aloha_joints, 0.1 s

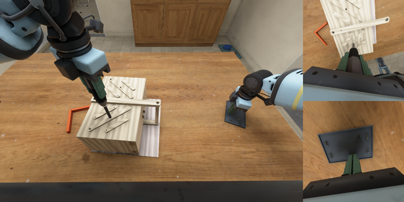R joints 106 54 -106 77 90 -66 -45, 544 -413 27, 0 0 -100, -94 35 0, 2. L joints 119 38 -73 115 -78 106 49, 418 149 314, 0 0 -100, -50 -86 0, 29. Torso joints 426. Base. Camera 179 -1 568, 62 0 -78, -1 -100 0
[2.081, 0.657, -1.277, 2.009, -1.364, 1.851, 0.858, 0.27, 1.846, 0.938, -1.845, 1.352, 1.564, -1.159, -0.788, 0.02, 0.426, 0.000, 0.000, 0.000]

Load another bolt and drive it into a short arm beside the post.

[2.073, 0.660, -1.281, 2.012, -1.370, 1.845, 0.856, 0.00, 1.846, 0.937, -1.845, 1.351, 1.564, -1.160, -0.788, 0.00, 0.426, 0.000, 0.000, 0.000]
